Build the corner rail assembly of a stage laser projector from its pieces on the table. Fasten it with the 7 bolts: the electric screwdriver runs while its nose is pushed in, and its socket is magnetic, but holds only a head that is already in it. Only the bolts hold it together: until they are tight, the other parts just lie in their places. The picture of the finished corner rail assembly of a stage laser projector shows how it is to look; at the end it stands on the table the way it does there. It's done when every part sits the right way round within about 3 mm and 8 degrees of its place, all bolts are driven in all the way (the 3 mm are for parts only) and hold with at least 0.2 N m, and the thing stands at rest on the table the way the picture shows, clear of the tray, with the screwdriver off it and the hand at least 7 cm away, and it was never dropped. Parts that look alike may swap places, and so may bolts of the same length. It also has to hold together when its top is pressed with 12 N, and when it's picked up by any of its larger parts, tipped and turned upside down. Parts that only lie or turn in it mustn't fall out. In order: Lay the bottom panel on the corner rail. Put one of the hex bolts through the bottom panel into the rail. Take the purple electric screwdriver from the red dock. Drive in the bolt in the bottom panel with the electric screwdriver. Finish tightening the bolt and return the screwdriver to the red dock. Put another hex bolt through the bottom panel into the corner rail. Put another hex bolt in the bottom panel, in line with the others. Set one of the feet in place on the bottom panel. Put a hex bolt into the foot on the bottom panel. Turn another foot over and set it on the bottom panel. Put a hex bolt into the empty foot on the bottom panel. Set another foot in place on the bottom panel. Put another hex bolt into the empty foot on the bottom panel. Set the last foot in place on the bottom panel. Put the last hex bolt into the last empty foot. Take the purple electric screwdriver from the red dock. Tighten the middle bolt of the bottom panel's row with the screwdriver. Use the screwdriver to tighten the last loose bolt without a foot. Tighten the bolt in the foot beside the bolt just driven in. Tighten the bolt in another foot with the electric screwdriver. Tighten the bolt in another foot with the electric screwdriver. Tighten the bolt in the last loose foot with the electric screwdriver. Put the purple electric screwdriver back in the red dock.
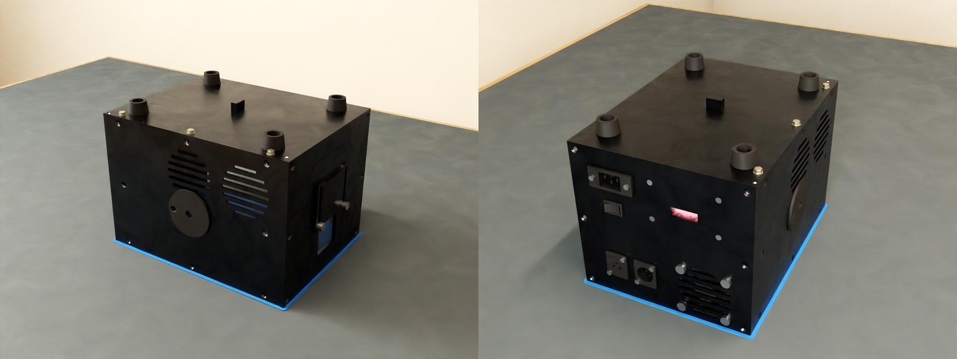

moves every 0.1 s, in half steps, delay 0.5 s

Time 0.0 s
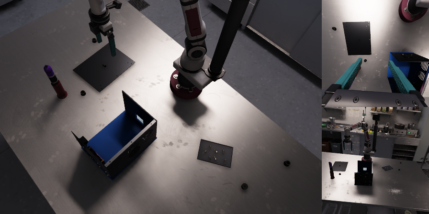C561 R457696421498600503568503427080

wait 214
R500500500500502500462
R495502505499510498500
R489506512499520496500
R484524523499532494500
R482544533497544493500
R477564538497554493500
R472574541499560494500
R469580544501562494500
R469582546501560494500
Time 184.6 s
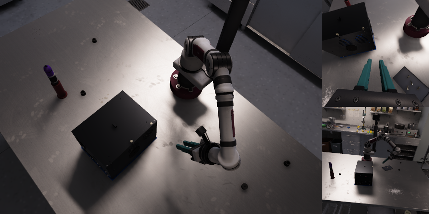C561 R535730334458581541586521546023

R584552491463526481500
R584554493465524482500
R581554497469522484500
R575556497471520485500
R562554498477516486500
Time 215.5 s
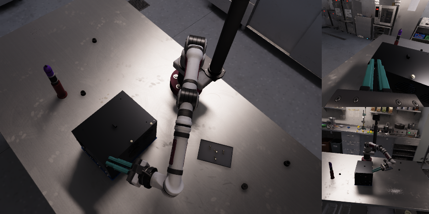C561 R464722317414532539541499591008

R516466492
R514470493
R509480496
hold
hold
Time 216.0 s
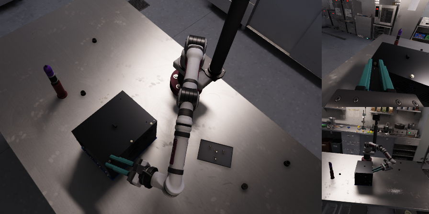C561 R465719316414533539540499591019

hold
hold
hold
hold
hold
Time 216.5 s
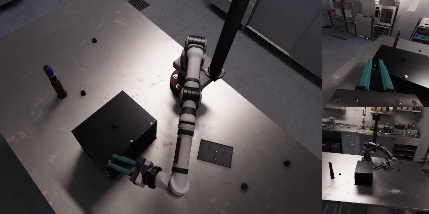C561 R467715315414533539541499591019

hold
hold
hold
hold
hold
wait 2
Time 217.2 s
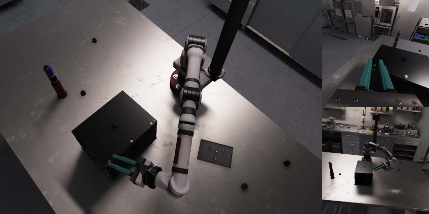C561 R467715315414533539541499591019

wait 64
R498494501500500500523
R490480508
R475472521
R455476543
R440484562500504498500
R436492571497510497500
R435500573495516497500
R437510576491522494500
R438518578490528491500
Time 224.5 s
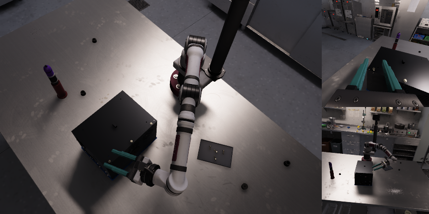C561 R465712317414533539540499591042

R442520581488534491500
R446520582486538490500
R447520584484540490500
R449524587484540490500
R453528587484542490500
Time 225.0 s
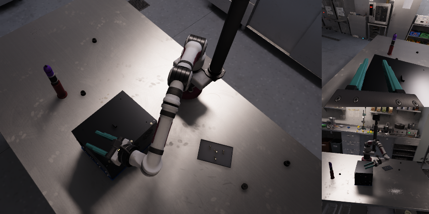C561 R448711335419537546549501587042

R459532587484542490500
R466536584486540490500
R468538585486538490500
R469538587486534490500
R473540586488530491500
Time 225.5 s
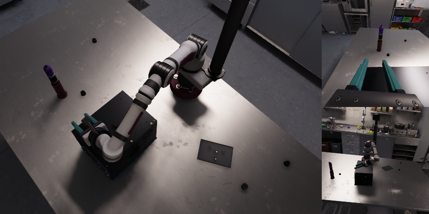C561 R433717358445552565578505562042

R481542582491528494500
R485546581493524494500
R485552583493518496500
R487558581495512497500
R489564573
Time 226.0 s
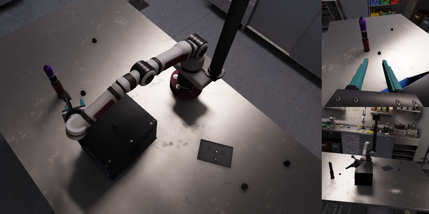C561 R424727381474565571595504531042

R492570562
R495578546
R497574530
R500556516
R501534506
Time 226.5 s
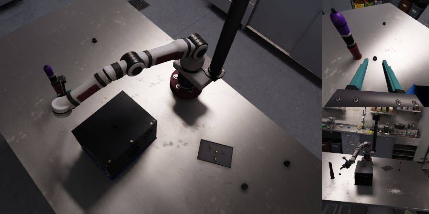C561 R420739400489570571599500515042

R500516502
hold
hold
hold
R500500500
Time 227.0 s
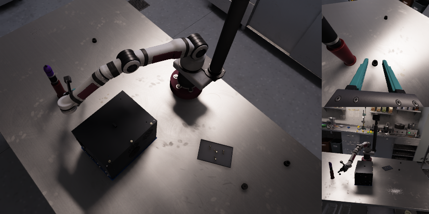C561 R419758412490570571599500514042

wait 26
R500502500
R499512504
R500524510
R499530512
R499532512
R499528512
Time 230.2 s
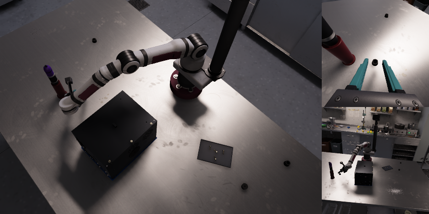C561 R419759412489570570599500515042

R500522510
R501512506
hold
R500500500
hold
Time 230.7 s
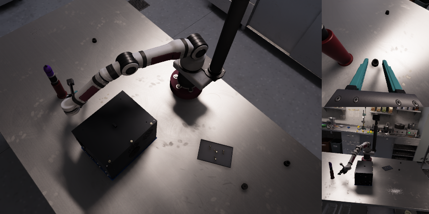C561 R418766415489570570599500515042

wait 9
R500500500500502500460
R500500500500502500460
R500500500500500500460
R500500500500498500460
hold
hold
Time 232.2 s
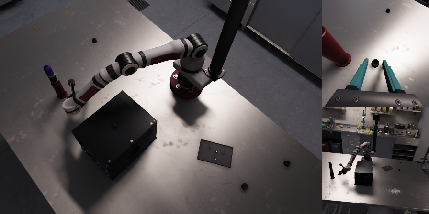C561 R419768415489570570599500515042

hold
hold
hold
hold
hold
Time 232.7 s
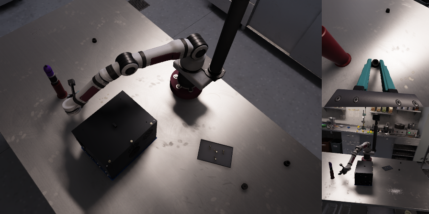C561 R419768415489570570599500515023

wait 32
R500494498498500500500
R500482492492498500500
R499464479484494498500
R498442458476488496500
R498430440473484494500
R502426429469480493500
R507426426471478493500
R511428420473478492500
R515430419480476491500
R517432420485476494500
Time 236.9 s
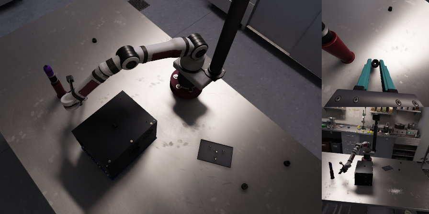C561 R418759409486579560598501521023

R519434420491476496500
R519436418497474497500
R521440419504474501500
R521440419511476507500
R524444417516476512500
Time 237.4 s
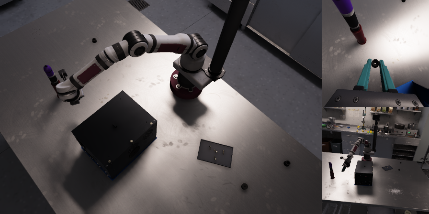C561 R421740390482591538592501540023

R528452418521476515500
R533464420526476521500
R537476422529476525500
R534492434525480524500
R520510458519488517500
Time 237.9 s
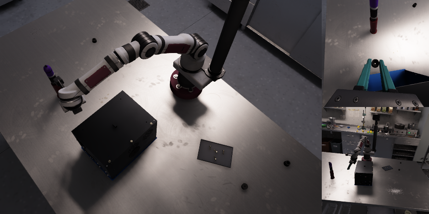C561 R426724369472589536581501559023

R509520480510494509500
hold
R500504498
R500500500500500500500
hold
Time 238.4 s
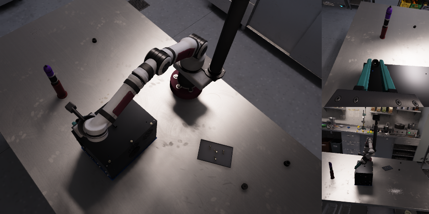C561 R434717351450574545568501573023

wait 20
R500502500
R502510500
R502518499
R502518499
R500512498
R500506498
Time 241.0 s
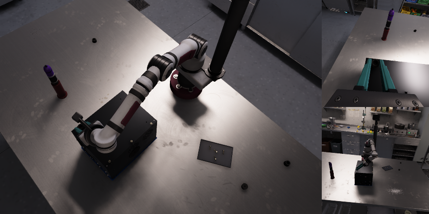C561 R435719348446570547566500575023

hold
hold
hold
hold
R500502500500500500514
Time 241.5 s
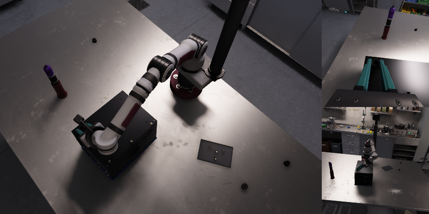C561 R436722348446570547566500575023

R500502500500500500508
hold
hold
R500496500
R500484500
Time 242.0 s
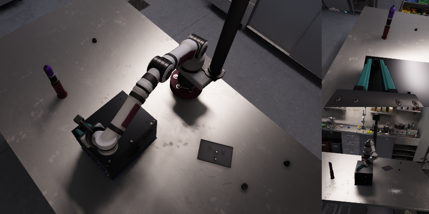C561 R436723348446570547566500575023

R500470500
R500466500
R500470500
R500484500
hold
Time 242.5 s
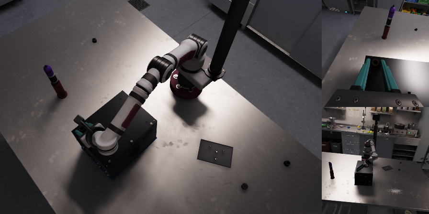C561 R436722348446570547566500575031

hold
hold
hold
hold
hold
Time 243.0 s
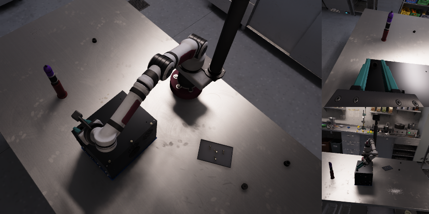C561 R436716348446570547566500575031

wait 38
R506498499500500500491
R521492497
R541486493
R570486490
R591490491
R601496491
R602500493499504498500
R605506498495506497500
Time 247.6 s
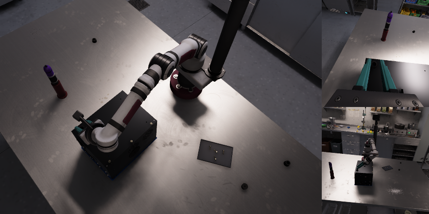C561 R438715348446570547566500575022

R607510501491510496500
R608512505489514493500
R607512507486516490500
R608514511482520490500
R610516512478524489500
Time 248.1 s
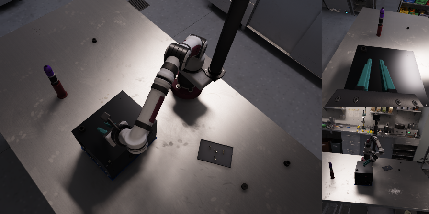C561 R462713345446570546566501575022

R609516509474526488500
R607516509470530487500
R605522515467534484500
R605528519463536483500
R605530517461538483500
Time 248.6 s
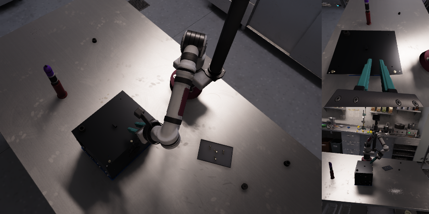C561 R490717347455579542575507566022

R607532515459542482500
R604540512458542480500
R599546507459540480500
R595550498463536483500
R591554491467530484500
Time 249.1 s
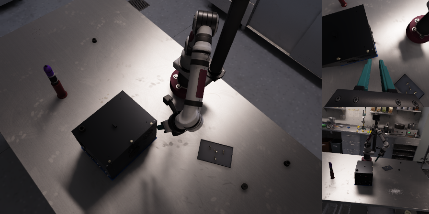C561 R515722351472591529589514544022

R587560488474524488500
R581562486482518490500
R577564485490510491500
R572568484495504495500
R561576484
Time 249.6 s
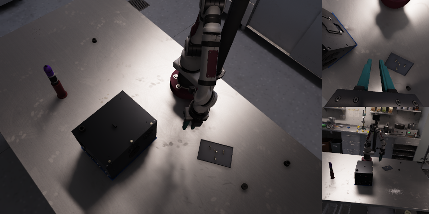C561 R544735353491600498600509504022

R548576487
R529562492
R513542497
R504520499
hold
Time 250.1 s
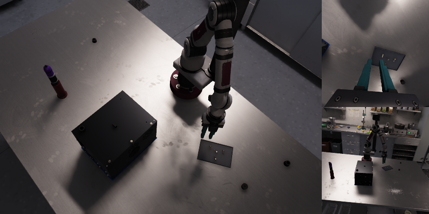C561 R563752349495599488600504492022

hold
hold
hold
hold
hold
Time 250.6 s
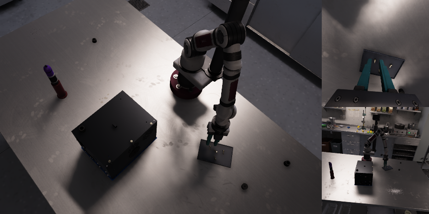C561 R568764348496599487600503492022

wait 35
R500506500500502500495
R500516502500504500500
R500520502500504500500
R500520500
R500518498
R500514500
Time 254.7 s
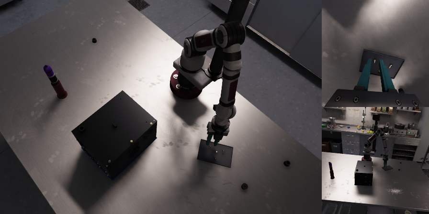C561 R568764348497599487600502492022

R500510500
hold
hold
hold
hold
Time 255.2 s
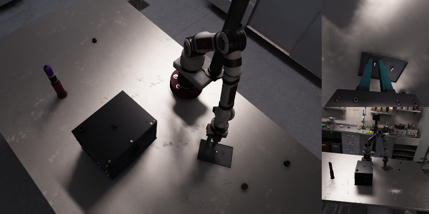C561 R569769348497599487600502490017

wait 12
R500502500498500500483
hold
hold
hold
hold
hold
hold
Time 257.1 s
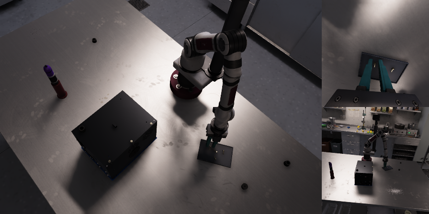C561 R568769348496599487599502490015

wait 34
R498500500
R498484500
R494462499
R482436496
R465420492
R449414490
R435418489
R424426490
